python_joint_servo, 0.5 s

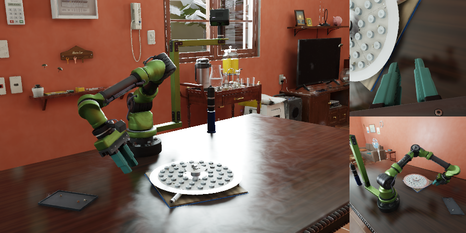R joints 8 57 -68 93 33 116 31, 348 -266 853, 26 42 -87, 38 -87 -31, 24. Camera 1256 -786 1228, -77 60 -21, 62 79 -3
arm.servo_j([0.140, 0.991, -1.180, 1.628, 0.573, 2.031, 0.545])
arm.gripper.move(0.024)

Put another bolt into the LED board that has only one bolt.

arm.servo_j([0.235, 1.151, -1.324, 1.487, 0.590, 2.040, 0.795])
